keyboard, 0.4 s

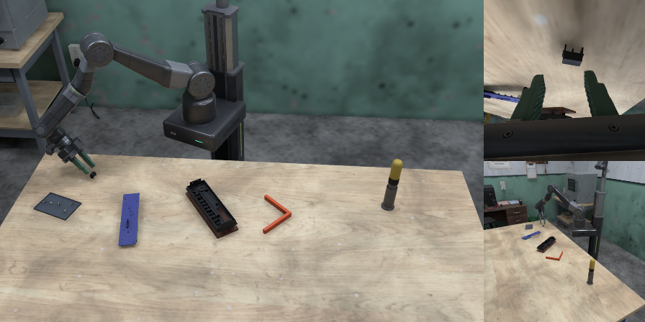R -622 1294 1537, 62 75 -25, 16 19 97, 43. Base. Camera 1344, -1 64 77, 100 2 0

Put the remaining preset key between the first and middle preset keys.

> a9 f6 w5 i5 e6 l13 x4
